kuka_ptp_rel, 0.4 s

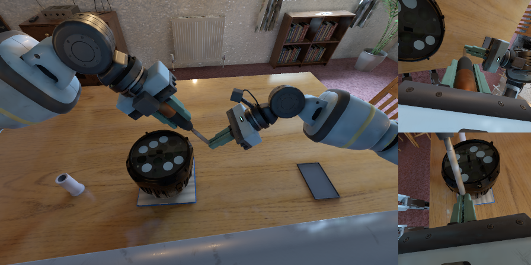R joints 79 50 -67 114 102 -56 -38, 430 -85 248, 0 76 -65, 100 0 0, 2. L joints 97 30 -64 110 94 -78 79, 429 2 356, 1 -57 -82, 0 -82 57, 30. Torso joints 472. Base. Camera 146 -9 629, 65 -8 -75, -12 -99 0

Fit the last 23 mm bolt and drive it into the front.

R: PTP_REL {A1 0.24, A2 -0.22, A3 -0.01, A4 0.20, A5 -0.22, A6 -0.04, A7 0.59}
R: GRIP(0.1)
L: GRIP(1.0)
